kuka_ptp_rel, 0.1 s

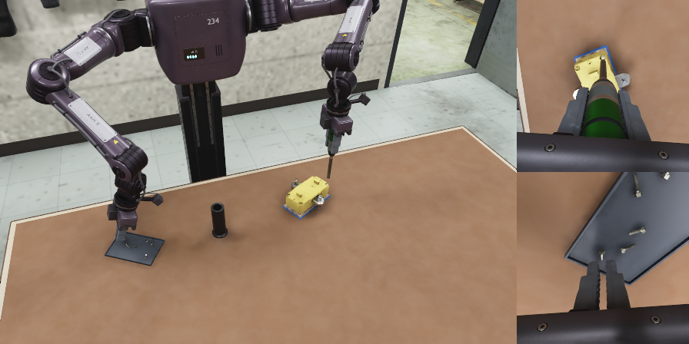R joints 87 47 -125 92 -67 -18 -139, 451 -362 790, 2 -35 -94, 99 11 -2, 7. L joints 117 59 -124 106 -74 11 45, 462 304 971, 0 -3 -100, 100 0 0, 29. Torso joints 752. Base. Camera 1359 -214 1736, -72 23 -65, 31 95 -1

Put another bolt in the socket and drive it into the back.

R: PTP_REL {A1 -0.52, A2 -0.95, A3 -0.02, A4 -0.77, A5 -0.84, A6 -0.19, A7 1.55}
R: GRIP(8.3)
L: PTP_REL {A1 0.02, A2 0.01, A3 0.01, A4 0.05, A5 -0.01, A6 -0.01, A7 0.03}
L: GRIP(0.0)
